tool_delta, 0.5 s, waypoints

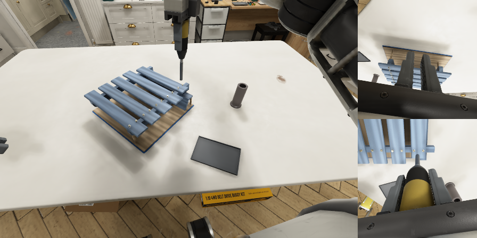R 8 198 480, -1 100 0, 42 0 91, 36. L -378 275 167, 35 87 35, -71 0 70, 12. Base. Head -15 49. Camera 459, 0 75 66, 100 0 0

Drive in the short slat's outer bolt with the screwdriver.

R508496515500500500484 L500500500 B500500500 E500500
